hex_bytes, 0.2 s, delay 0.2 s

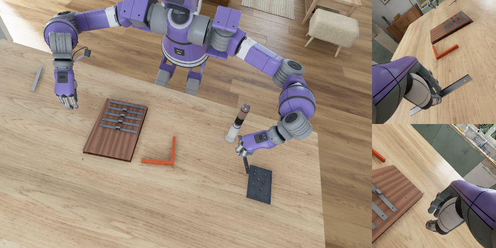R -337 759 609, 0 100 0, 9 0 -100, 15, tips 15 32 125, 24 62 126, 6 62 126, -10 40 66. L 320 759 440, 0 100 0, 100 0 10, 5, tips 15 -35 124, 24 -55 126, 7 -55 125, -10 -41 62. Base. Camera 902, 11 81 58, 99 -13 0

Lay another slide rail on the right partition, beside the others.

800800800800800800D8380080080080080080080080080080080080083C7385D7802817767FFF800800800800800800800800800800800800800800800
